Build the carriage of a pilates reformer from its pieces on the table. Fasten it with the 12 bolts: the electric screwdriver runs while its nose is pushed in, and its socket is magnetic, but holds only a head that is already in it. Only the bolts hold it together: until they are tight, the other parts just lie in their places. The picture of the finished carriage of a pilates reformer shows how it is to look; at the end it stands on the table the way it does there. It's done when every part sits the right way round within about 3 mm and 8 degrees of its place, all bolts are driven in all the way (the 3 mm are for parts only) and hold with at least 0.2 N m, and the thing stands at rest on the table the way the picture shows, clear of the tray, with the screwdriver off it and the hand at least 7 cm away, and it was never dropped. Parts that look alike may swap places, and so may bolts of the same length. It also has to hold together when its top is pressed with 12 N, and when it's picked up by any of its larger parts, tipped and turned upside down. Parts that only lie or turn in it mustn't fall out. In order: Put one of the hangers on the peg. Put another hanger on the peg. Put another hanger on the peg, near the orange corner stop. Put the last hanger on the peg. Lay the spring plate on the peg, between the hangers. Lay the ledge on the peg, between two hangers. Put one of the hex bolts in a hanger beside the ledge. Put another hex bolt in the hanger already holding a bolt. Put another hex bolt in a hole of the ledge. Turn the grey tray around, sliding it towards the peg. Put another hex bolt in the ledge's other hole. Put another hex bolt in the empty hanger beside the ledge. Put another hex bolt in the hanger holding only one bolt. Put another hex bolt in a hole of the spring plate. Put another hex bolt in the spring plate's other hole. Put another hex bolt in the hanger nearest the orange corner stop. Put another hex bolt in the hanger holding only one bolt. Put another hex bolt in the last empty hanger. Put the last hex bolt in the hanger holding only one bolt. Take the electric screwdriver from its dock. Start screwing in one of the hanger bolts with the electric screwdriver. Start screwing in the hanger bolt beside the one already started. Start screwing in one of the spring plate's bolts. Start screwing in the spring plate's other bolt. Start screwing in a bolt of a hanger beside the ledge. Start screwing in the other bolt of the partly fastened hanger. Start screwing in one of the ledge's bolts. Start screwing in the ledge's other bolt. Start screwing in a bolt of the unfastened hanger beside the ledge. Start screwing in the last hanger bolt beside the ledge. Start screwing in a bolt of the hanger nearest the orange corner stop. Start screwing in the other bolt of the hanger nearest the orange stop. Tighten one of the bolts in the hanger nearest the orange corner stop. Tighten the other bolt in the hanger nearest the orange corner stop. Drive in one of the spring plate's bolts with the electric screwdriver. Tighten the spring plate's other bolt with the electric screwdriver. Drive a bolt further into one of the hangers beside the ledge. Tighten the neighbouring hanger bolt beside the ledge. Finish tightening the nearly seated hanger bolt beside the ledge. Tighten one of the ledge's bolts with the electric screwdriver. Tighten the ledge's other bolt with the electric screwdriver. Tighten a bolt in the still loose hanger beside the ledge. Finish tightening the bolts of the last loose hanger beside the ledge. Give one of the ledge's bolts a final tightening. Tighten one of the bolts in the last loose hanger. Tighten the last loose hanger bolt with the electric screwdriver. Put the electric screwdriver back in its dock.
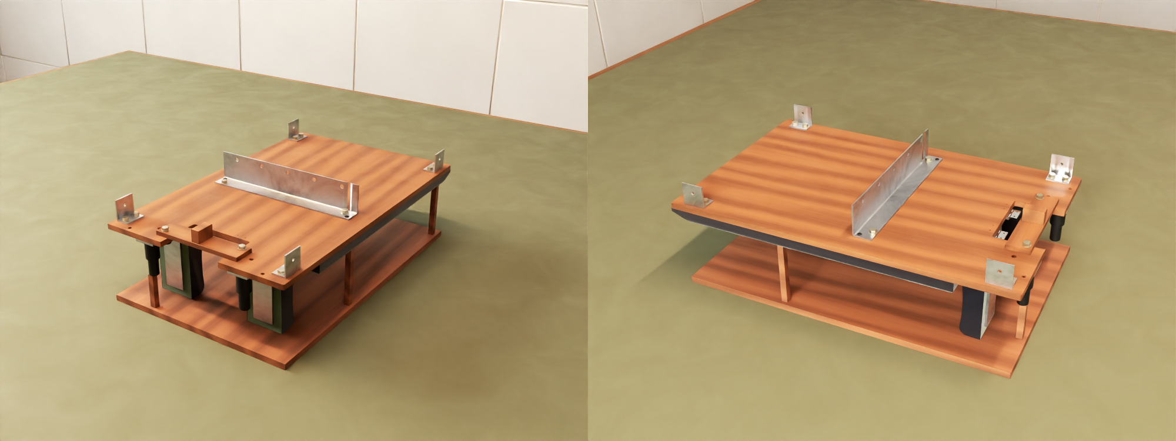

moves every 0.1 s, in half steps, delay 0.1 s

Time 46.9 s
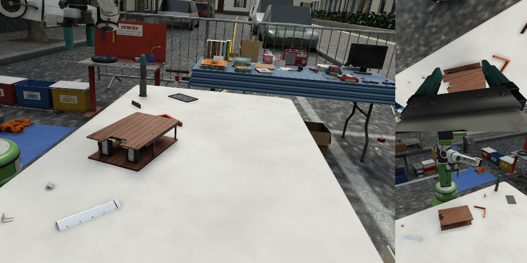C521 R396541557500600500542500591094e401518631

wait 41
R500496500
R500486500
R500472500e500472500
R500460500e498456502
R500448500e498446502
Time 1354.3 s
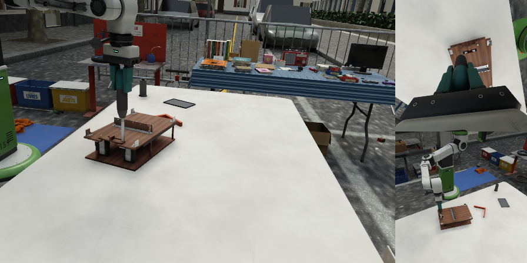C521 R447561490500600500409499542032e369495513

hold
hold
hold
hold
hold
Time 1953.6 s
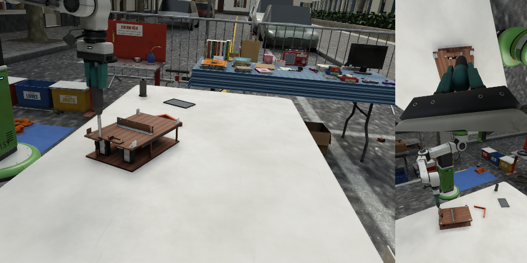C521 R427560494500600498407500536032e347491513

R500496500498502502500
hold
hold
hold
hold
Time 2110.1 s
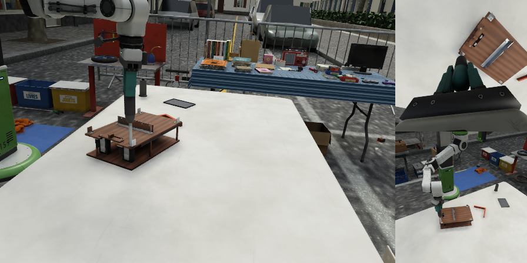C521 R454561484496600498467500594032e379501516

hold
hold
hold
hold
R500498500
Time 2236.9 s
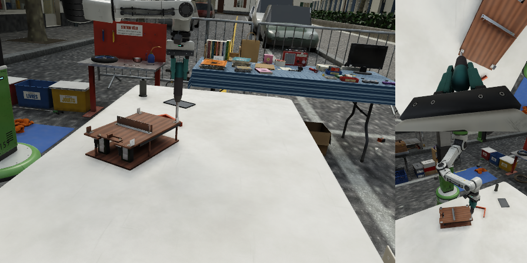C521 R487561545501600496401500486032e407503526

R500510502
R500510500
hold
hold
hold
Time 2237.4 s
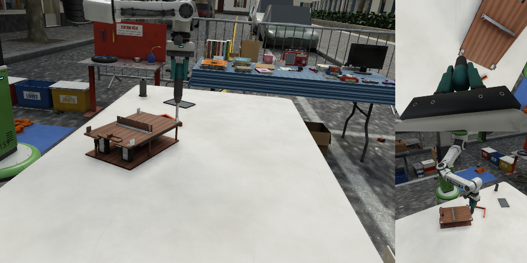C521 R487562545500600496401500486032e407503527

R500500502
R500494500
R500494500
hold
hold
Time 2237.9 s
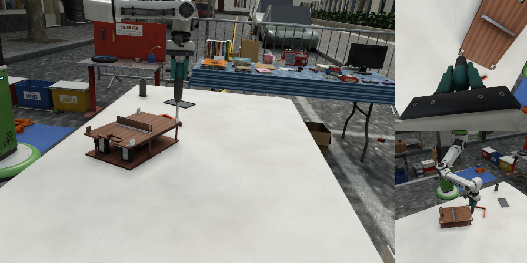C521 R487561545500600495401500486032e407503526

hold
hold
hold
hold
hold
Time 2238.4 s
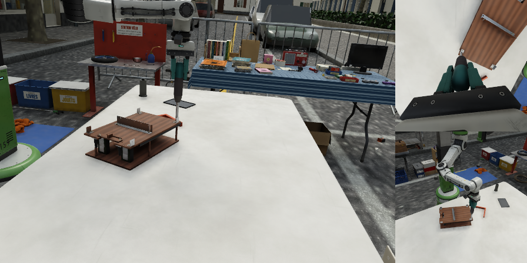C521 R487561545500600495401500486032e407503526

hold
hold
hold
hold
hold
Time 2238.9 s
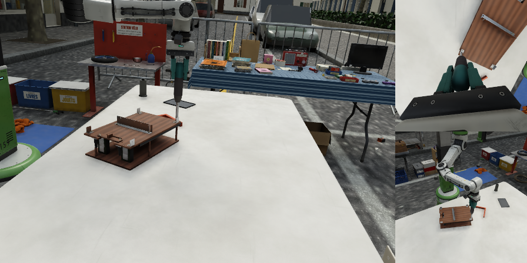C521 R487561545500600495401500486032e407503526

R498498500
R498500500
R500504500
R500510500
R500512500
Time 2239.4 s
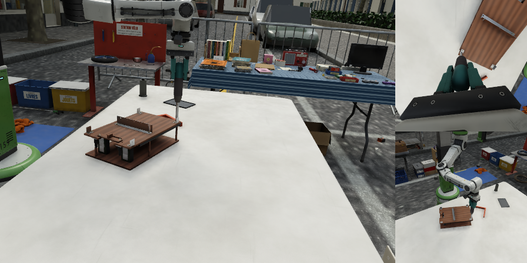C521 R487561545500600496401500486032e407503526

hold
R500502500
R498494502
R498494502
hold
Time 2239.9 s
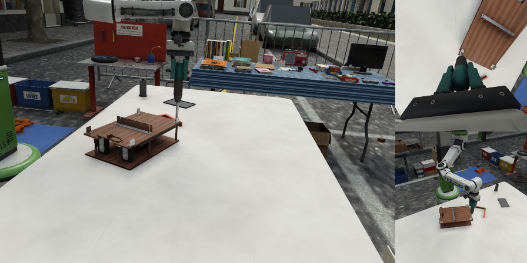C521 R487561545500600496401500486032e407503526

R500496500
hold
R500498500
hold
hold
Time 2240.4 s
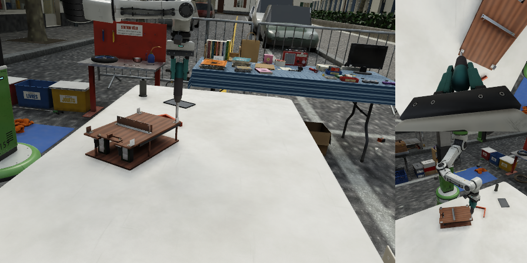C521 R487561545501600496401500486032e407503526

hold
hold
hold
hold
hold
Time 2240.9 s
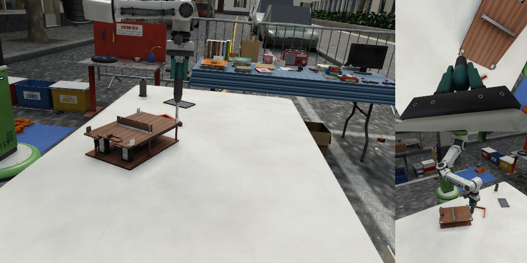C521 R487561545501600496401500486032e407503526

hold
hold
R500500500
R500502502
R500506502
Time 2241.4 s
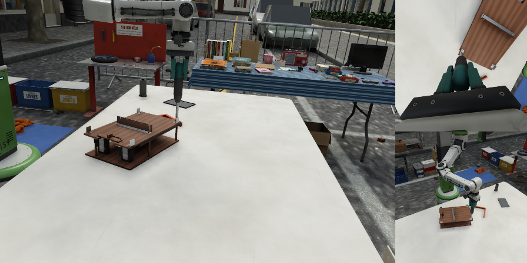C521 R487561545500600496401500486032e407503526

R500512502
hold
hold
R498500500
R500492500
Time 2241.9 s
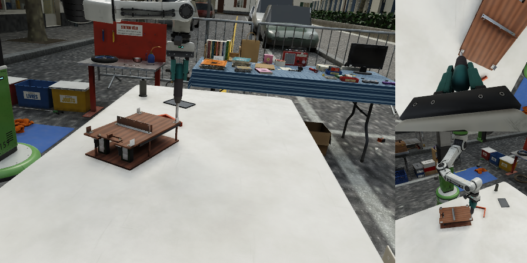C521 R487562546500600495401500486032e407503527

R500494500
R500496500
hold
hold
hold
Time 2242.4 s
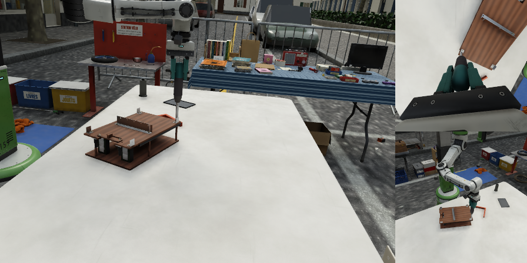C521 R487561545500600496401500486032e407503526

R500498502
hold
hold
hold
hold
hold
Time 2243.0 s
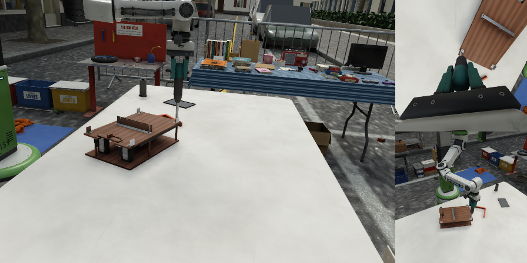C521 R487561546500600495401500486032e407503526

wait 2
R500498500
R500500498
R500504498
R498510498
R498512498
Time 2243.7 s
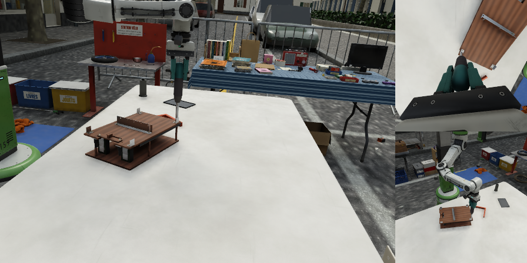C521 R487561545500600496401500486032e407503526

hold
R500502500
R500494502
R500490500
R500492500
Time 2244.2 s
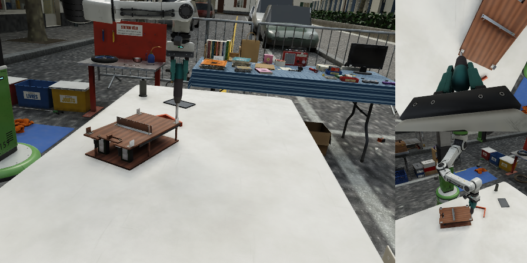C521 R487562545500600496401500486032e407503526

hold
hold
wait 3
R500498500
hold
hold
